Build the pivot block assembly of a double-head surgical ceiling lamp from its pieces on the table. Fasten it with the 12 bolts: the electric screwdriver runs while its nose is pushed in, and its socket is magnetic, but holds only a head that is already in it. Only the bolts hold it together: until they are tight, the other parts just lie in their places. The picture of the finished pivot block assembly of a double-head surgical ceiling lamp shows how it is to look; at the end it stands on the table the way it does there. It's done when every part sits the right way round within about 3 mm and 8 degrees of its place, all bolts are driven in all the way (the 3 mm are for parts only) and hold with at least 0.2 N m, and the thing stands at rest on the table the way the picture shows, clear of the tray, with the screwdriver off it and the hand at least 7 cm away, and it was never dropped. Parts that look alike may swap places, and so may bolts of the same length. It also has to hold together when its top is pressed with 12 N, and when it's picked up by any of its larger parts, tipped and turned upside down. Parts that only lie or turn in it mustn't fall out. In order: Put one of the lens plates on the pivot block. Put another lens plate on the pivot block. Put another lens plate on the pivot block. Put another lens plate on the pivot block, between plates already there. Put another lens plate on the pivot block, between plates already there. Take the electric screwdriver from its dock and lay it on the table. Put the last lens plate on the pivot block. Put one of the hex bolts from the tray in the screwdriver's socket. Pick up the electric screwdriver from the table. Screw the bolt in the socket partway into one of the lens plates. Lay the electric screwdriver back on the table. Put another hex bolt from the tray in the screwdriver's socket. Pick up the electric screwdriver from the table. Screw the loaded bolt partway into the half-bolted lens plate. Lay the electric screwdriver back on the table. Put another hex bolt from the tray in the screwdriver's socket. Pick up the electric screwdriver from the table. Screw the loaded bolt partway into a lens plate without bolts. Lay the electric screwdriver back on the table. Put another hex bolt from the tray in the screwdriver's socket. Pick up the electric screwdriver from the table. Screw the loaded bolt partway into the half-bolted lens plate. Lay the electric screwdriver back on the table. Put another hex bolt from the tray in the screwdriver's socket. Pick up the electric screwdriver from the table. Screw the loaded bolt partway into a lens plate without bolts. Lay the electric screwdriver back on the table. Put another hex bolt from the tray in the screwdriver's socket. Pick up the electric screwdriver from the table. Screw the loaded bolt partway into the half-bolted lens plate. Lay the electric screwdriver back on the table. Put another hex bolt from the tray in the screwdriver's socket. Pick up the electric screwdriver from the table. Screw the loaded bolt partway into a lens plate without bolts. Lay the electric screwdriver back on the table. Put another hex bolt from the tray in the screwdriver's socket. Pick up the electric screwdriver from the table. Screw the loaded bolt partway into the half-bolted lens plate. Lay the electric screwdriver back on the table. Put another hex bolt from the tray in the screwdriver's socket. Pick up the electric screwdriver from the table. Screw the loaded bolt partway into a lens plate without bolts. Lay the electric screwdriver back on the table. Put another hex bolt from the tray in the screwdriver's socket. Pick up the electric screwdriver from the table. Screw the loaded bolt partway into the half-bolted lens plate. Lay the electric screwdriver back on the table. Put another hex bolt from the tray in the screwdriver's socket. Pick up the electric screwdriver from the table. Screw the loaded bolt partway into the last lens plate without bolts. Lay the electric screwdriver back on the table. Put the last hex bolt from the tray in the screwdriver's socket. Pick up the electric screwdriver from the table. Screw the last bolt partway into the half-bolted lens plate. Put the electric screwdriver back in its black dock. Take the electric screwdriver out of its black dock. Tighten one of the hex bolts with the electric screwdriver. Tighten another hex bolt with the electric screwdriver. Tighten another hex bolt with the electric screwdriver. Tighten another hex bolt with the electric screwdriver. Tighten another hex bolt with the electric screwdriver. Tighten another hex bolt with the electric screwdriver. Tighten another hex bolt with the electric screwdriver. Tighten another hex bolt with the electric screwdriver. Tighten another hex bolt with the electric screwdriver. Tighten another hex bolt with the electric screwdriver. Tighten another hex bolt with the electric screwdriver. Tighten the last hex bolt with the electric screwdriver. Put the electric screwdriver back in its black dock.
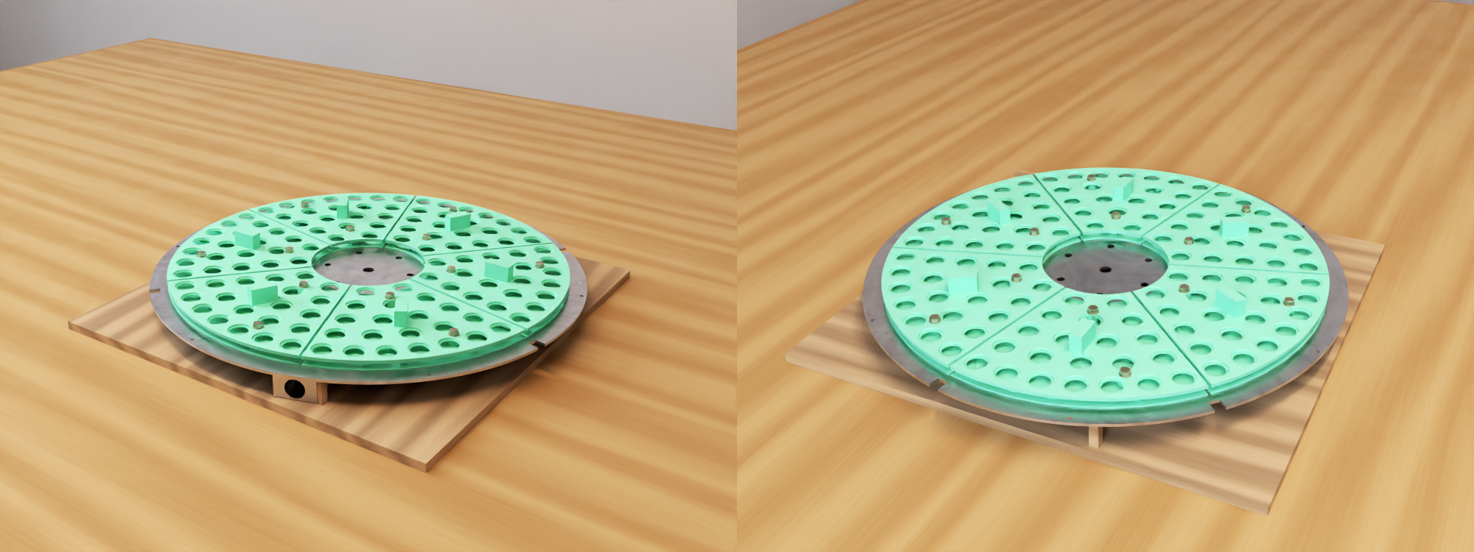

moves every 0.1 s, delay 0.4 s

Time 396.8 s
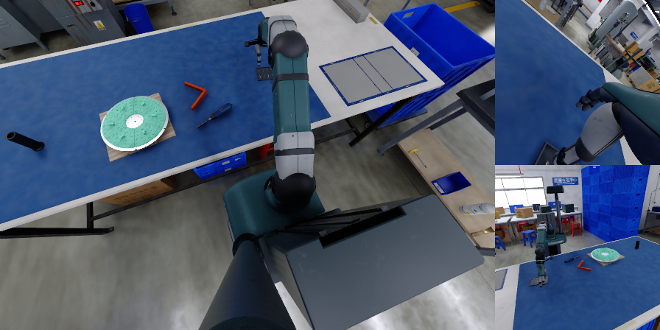C569 R516656469499600505495495600085t515498624i521596625m504601625e526573355

R501504500t500506500i500495500m500495500
Rt500505500i500495500m500495500
R500501500t500505500i500495500m500495500
Rt500504500i500495500m500495500
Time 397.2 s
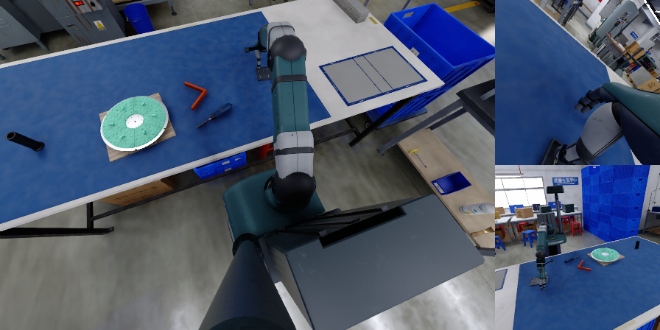C569 R516662469499600505495495600070t515506624i521589625m504594625e526576357

Rt500504500i500495500m500495500
Rt500504500i500495500m500495500
R499503500t500504500i500495500m500495500
Rt500504500i500495500m500495500
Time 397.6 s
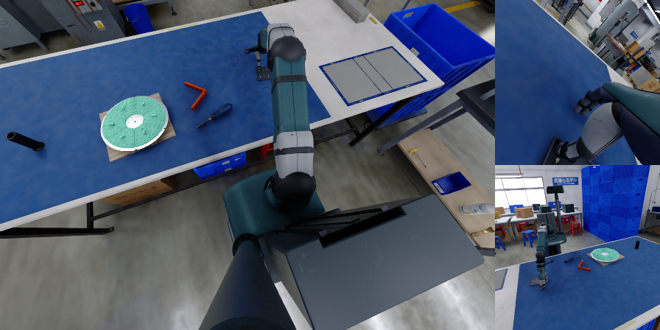C569 R516663469500600505495495600059t515511624i521583625m504588625e526577357

R500500500t500499500i500495500m500495500
Ri500495500m500495500
Ri500495500m500495500
Ri500495500m500495500
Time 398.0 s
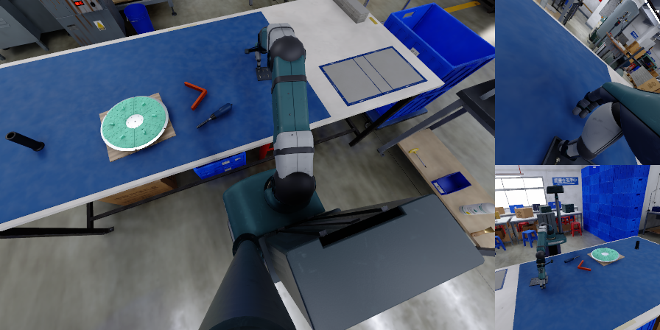C569 R516663469499600505495495600051t515514624i521577625m504582625e526577357

Ri500495500m500495500
Ri500495500m500495500
Ri500495500m500495500
R500501499i500495500m500495500
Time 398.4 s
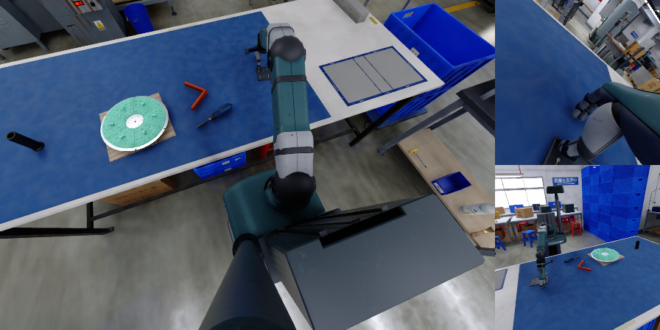C569 R516663469499600504495495600045t515514624i521571625m504576625e526577357

R499502496i500495500m500495500
R499503494500499500500i500495500m500495500
R500504492i500495500m500495500
R501504491i500495500m500495500
